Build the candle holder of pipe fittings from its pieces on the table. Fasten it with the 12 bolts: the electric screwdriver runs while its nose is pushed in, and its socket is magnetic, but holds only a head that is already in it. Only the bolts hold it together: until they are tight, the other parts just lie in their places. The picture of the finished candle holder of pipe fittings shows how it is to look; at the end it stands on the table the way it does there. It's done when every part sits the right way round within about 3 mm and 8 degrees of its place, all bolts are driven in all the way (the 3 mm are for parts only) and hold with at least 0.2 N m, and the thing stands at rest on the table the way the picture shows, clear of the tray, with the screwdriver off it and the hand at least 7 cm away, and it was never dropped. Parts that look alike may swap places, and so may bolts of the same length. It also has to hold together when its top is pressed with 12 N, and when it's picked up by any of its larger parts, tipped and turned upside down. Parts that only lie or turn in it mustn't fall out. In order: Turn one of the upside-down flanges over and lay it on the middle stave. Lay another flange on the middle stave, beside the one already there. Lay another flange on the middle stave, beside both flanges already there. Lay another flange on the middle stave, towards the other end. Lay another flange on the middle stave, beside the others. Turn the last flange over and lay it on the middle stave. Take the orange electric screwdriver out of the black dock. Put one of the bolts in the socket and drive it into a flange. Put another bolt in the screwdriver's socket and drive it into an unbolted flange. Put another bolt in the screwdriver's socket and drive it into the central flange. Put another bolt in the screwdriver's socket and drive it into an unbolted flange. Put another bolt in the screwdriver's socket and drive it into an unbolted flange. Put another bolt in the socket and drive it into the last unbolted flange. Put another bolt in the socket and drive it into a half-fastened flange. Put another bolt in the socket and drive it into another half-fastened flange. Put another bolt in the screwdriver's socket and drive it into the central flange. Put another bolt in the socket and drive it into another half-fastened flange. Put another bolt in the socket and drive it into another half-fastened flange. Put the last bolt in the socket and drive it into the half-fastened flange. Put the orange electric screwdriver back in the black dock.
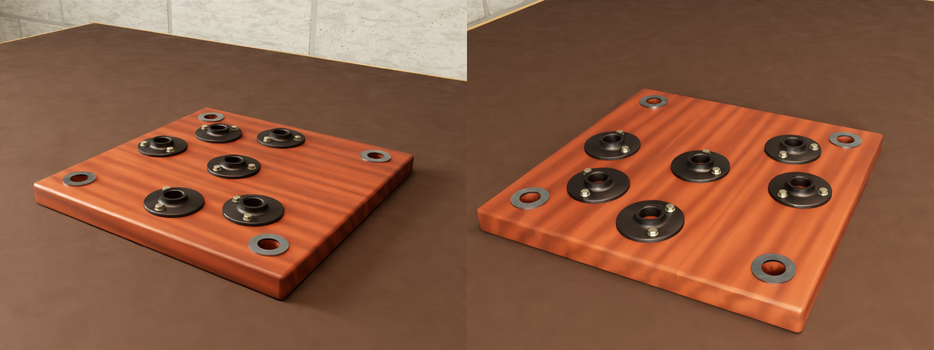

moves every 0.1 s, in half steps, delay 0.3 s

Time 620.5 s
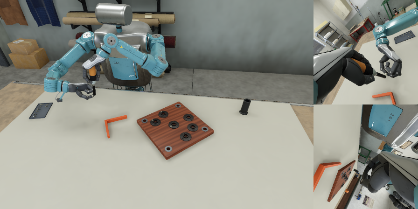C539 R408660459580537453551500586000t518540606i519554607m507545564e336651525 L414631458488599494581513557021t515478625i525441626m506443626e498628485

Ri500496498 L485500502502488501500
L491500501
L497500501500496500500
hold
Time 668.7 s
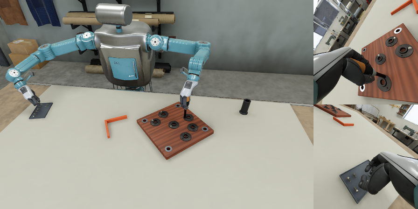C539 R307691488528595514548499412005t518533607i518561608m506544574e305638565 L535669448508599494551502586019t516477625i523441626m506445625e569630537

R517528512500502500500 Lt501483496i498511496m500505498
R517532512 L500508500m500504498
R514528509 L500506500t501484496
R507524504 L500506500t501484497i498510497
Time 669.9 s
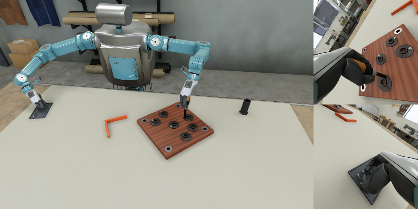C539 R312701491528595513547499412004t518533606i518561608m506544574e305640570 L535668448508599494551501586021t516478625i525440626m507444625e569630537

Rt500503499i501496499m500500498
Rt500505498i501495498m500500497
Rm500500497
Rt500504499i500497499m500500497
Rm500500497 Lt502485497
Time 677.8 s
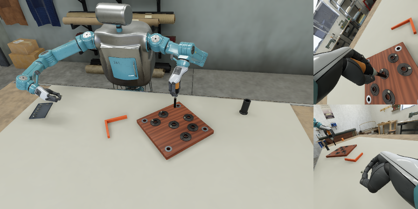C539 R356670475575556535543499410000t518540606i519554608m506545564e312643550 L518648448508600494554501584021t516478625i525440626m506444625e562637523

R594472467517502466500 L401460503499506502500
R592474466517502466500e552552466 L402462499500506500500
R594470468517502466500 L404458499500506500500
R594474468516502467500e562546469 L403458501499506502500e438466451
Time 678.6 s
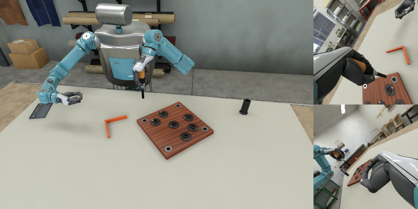C539 R397656460591503542542500409000t518540606i519554607m506545564e332659533 L476631449506600493561502579021t516478625i525440626m506444625e536634496

R526492491505502491500 L403460501499506502500
R511496499 L405458502499506502500
R503500499501502498500 L403460501499506502500
L402460499497506501500
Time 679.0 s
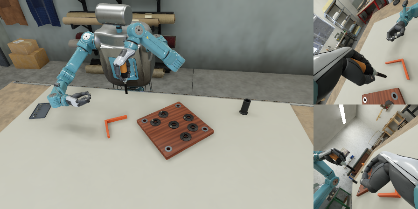C539 R409651455590485541541500409000t518540606i519554607m506545564e343665528 L455623449505600492564503577021t516478625i525440626m506444625e521624489

L403458501497506501500e420452500
R499498502 L405460504499506502500e426444508
L407460502499506502500e428442515
L416464501
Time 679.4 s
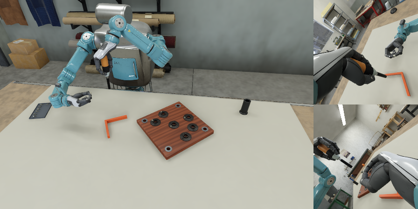C539 R410651454590484540540500408000t518540606i519554607m506545564e344666528 L434614449504600492568503574021t516478625i525440626m506444625e503615486

L431470499497504501500
L452478500
L475488500
L490494499499500502500
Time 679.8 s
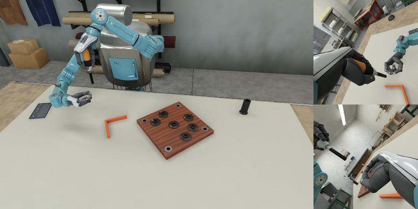C539 R410651454590484540540500408000t518540606i519554607m506545564e344666528 L415607450504600492570503571021t516478625i525440626m506444625e487603489

hold
hold
hold
hold
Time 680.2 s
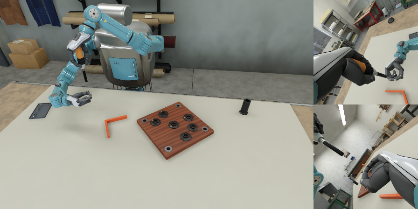C539 R410651454590484540540500408000t518540606i519554607m506545564e344666528 L410604450503600491571504570021t516478625i525440626m506444625e480600491

hold
Lt501485497
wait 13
Rt500503498
hold
hold
hold
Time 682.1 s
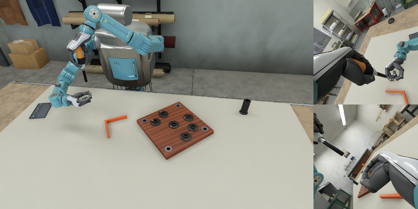C539 R410651454590484540540500408000t518540606i519554607m506545564e344666528 L410604450503600491571504570021t516478625i525440626m506444625e480600491

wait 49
Ri500498499
L502500501t500485497
L502504501500498500500
L501514503499496502500
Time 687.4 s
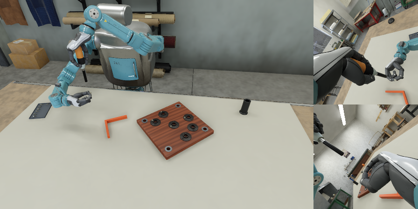C539 R410651454590484540540500408000t518540606i519554607m506545564e344666528 L410604450503600491571504570021t516478625i525440626m506444625e480600491

L501532503499490502500t501485497
L503544503497486503500
L506552502497484503500
L504552501499486504500t502485497e523530488
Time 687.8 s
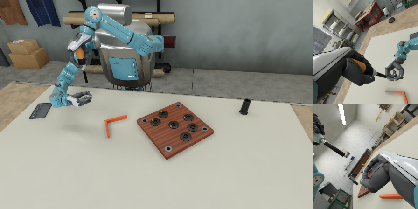C539 R410651454590484540540500408000t518540606i519554607m506545564e344666528 L410606450502600491570505571021t516478625i525440626m506444625e481601491

L502542501499490502500
L499526502500494500500
L499514502
hold
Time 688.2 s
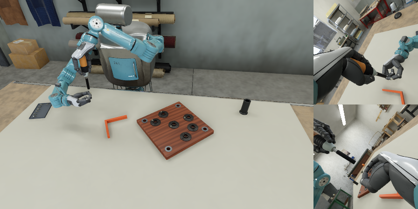C539 R410651454590484540540500408000t518540606i519554607m506545564e344666528 L411617450501599489562508578021t516478625i525440626m506444625e486609487

L500500500
hold
hold
hold
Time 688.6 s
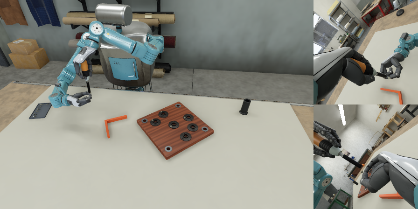C539 R410651454590484540540500408000t518540606i519554607m506545564e344666528 L411621450501599489559508580021t516478625i525440626m506444625e487611487

hold
hold
hold
hold
hold
hold
hold
hold
hold
hold
hold
hold
hold
hold
hold
hold
hold
Lt502485497
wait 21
L501500504500498500500
L500500506
L501502511500496500500
L502504513500494500500
L501504511
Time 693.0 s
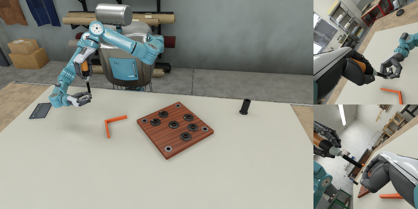C539 R410651454590484540540500408000t518540606i519554607m506545564e344666528 L410621451501599489559508580021t516478625i525440626m506444625e486611487

L500502506
hold
hold
hold
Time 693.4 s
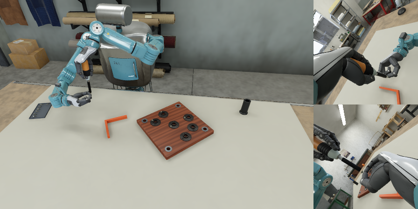C539 R410651454590484540540500408000t518540606i519554607m506545564e344666528 L411622453501599489557508582021t516478625i525440626m506444625e487611487

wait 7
L500500500
L497502501
L497504501
hold
L502502501
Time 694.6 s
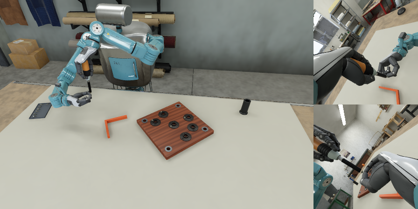C539 R410651454590484540540500408000t518540606i519554607m506545564e344666528 L411622453502599489557508582021t516478625i525440626m506444625e487612487

hold
L500500500
hold
L498498499
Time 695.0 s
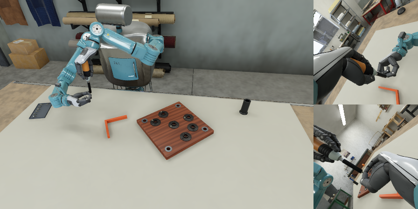C539 R410651454590484540540500408000t518540606i519554607m506545564e344666528 L411623453502599489557508582021t516478625i525440626m506444625e487612486

hold
L502498501
hold
L501500503
L499500502
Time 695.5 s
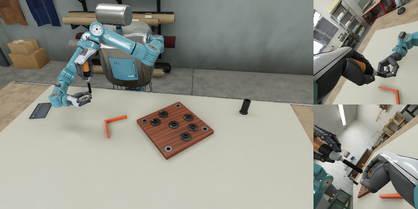C539 R410651454590484540540500408000t518540606i519554608m506545564e344666528 L410623453502599489557508582021t516478625i525440626m506444625e487612486

hold
hold
L500496500
L500492500
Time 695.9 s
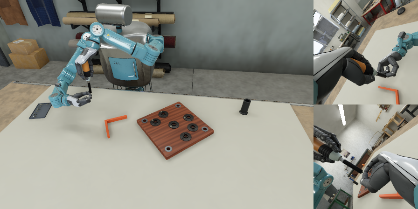C539 R410651454590484540540500408000t518540606i519554608m506545564e344666528 L411624453501599489557508582021t516478625i525440626m506444625e487612486

L501486498
R500500500 L499480496
L500478492
Ri501497499 L500482487
R500500500t500501500 L498486485
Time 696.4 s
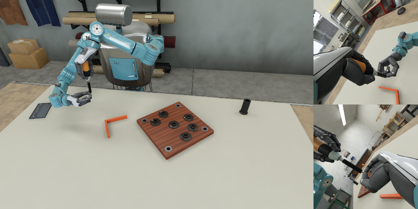C539 R410651454590484540540500408000t518540606i519554608m506545564e344666528 L411622453502599489557508582021t516478625i525440626m506444625e487612487

L500498500
Rt500502500i500498499
hold
hold
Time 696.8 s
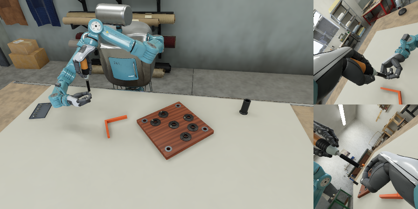C539 R410651454590484540540500408000t518541605i520553607m506545564e344666528 L410619451502599489557508582021t516478625i525440626m506444625e485609487

hold
hold
hold
hold
hold
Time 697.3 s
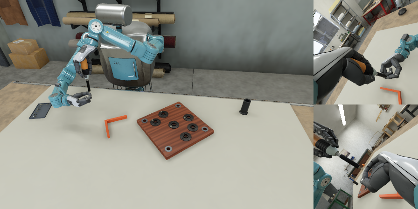C539 R410651454590484540540500408000t518542605i519553608m506545564e344666528 L410619451502599489557508582021t516478625i525440626m506444625e486610487

hold
hold
hold
hold
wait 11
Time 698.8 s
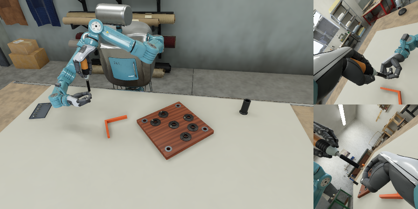C539 R410651454590484540540500408000t518542605i519553608m506545564e344666528 L410619451502599489557508582021t516478625i525440626m506444625e486610487

hold
hold
hold
hold
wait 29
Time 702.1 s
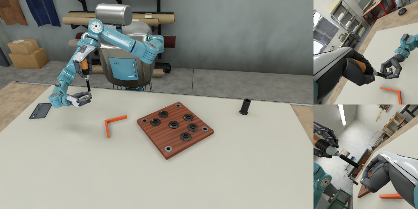C539 R410651454590484540540500408000t518542605i519553608m506545564e344666528 L410619451502599489557508582021t516478625i525440626m506444625e486610487

hold
hold
hold
hold
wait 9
